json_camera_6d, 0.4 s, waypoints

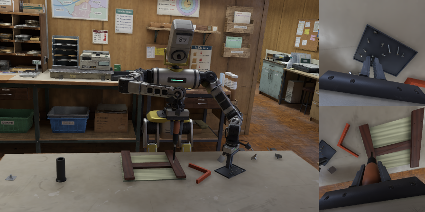R 85 136 1542, -6 96 27, -98 -1 -18, 35. L 379 325 1636, -7 96 27, -59 18 -79, 11. Base. Camera 1515, 6 -96 -28
{"right": {"position": [0.085, 0.136, 1.542], "rotation": [0.167, 0.277, -0.946, -0.984, -0.012, -0.178], "gripper": 0.035}, "left": {"position": [0.379, 0.325, 1.636], "rotation": [0.806, 0.214, -0.552, -0.588, 0.185, -0.787], "gripper": 0.011}, "base": [0.000, 0.000, 0.000]}

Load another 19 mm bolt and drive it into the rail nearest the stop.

{"right": {"position": [0.085, 0.135, 1.541], "rotation": [0.167, 0.276, -0.946, -0.984, -0.015, -0.178], "gripper": 0.025}, "left": {"position": [0.379, 0.329, 1.637], "rotation": [0.806, 0.215, -0.552, -0.588, 0.183, -0.787], "gripper": 0.011}, "base": [0.000, 0.000, 0.000]}
